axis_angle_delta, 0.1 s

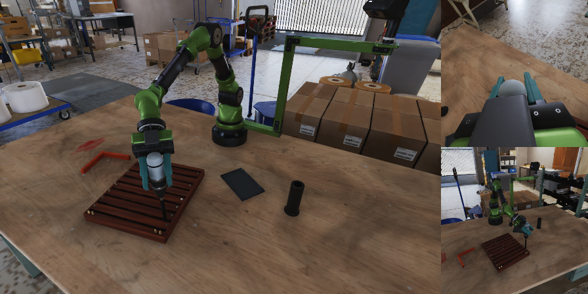R 584 124 217, 58 57 -59, 71 -71 0, 41. Camera 871 459 586, -72 -42 -54, -51 86 1

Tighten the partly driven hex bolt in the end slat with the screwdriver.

position: 0.0 0.0 0.1; rotation: 0.46 0.89 -0.03 0.4; gripper: 3.2
